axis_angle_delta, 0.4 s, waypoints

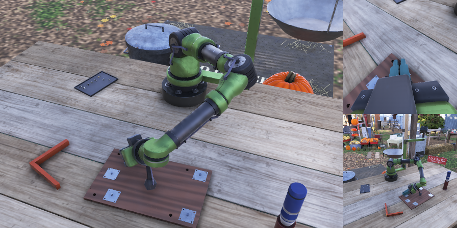R 369 -46 788, -45 -63 -63, -82 58 0, 8. Camera 966 331 1502, -72 -29 -64, -36 93 -1

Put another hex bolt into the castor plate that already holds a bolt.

position: 0.0 0.0 -0.1; rotation: 0.81 -0.50 0.32 0.1; gripper: 1.3
